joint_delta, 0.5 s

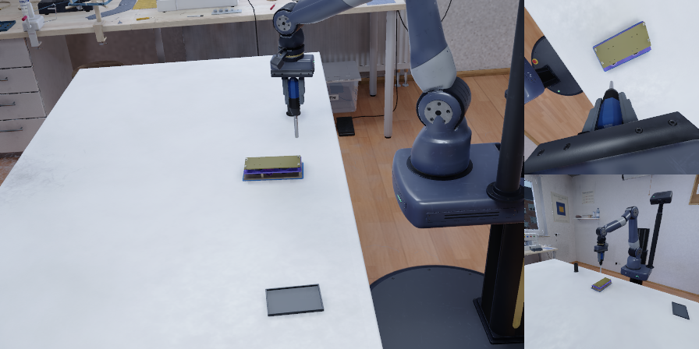R joints 26 21 93 0 66 -105, 419 -173 185, -1 0 -100, 98 -19 -1, 28. Torso joints 430. Base. Camera 447 1427 900, 4 -86 -51, -100 0 -8

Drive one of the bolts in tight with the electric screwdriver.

R410479558501465575472 B500500500
